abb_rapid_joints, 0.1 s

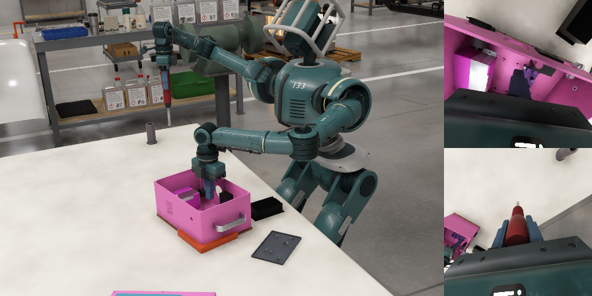R joints 132 64 -105 93 -71 112 64, 417 -378 327, 2 0 -100, -56 -83 -1, 34. L joints 85 26 -88 84 -94 89 -109, 514 101 81, 0 -1 -100, -23 97 -1, 0. Torso joints 299. Base. Camera 1201 1392 833, -46 -80 -38, -86 51 -5
T_ROB_R: MoveAbsJ [132.4,64.0,-104.7,92.7,-71.2,111.7,64.0], vmax, fine, tool0;
T_ROB_R: g_MoveTo 34.0;
T_ROB_L: MoveAbsJ [85.3,25.9,-87.7,83.7,-94.1,89.4,-109.2], vmax, fine, tool0;
T_ROB_L: g_MoveTo 0.0;
Set_torso [299.3];
Set_base [0.0,0.0,0.0];

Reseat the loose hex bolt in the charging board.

T_ROB_R: MoveAbsJ [132.3,63.6,-104.5,92.8,-71.0,111.6,63.5], vmax, fine, tool0;
T_ROB_R: g_MoveTo 0.3;
T_ROB_L: MoveAbsJ [85.5,26.1,-87.6,84.1,-93.9,89.5,-109.1], vmax, fine, tool0;
T_ROB_L: g_MoveTo 0.4;
